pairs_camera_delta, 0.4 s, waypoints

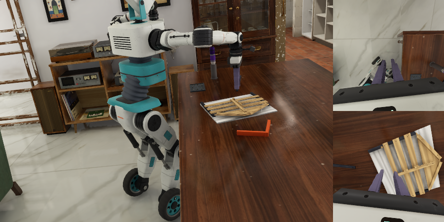R 384 -138 1746, 12 92 37, -30 39 -87, 36. L -65 -475 2266, 12 92 37, 99 -16 5, 20. Base. Camera 663, -13 -92 -37

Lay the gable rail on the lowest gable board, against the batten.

R: position x=+13 y=-25 z=+55 rotation rx=-4.1 ry=-32.5 rz=-13.4 | L: position x=+0 y=+0 z=+0 | base forward=+0 left=+0 turn_left=+0.0
